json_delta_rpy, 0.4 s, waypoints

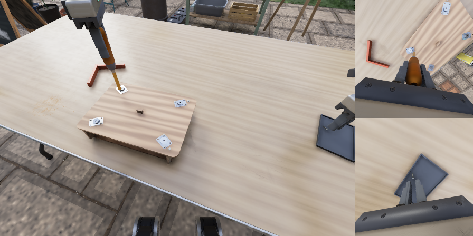R 399 -489 39, 0 0 -100, 24 -97 0, 11. L 517 191 221, 0 -1 -100, -99 -17 0, 30. Base. Head 0 52. Camera 115 0 439, 62 0 -79, 0 -100 0

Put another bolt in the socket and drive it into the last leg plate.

{"right": {"position": {"x": -0.1, "y": -0.1, "z": 0.1}}, "left": {"position": {"x": 0.1, "y": -0.1, "z": -4.7}, "grip": 0.00}, "head": {"pan": -0.1, "tilt": 0.0}}
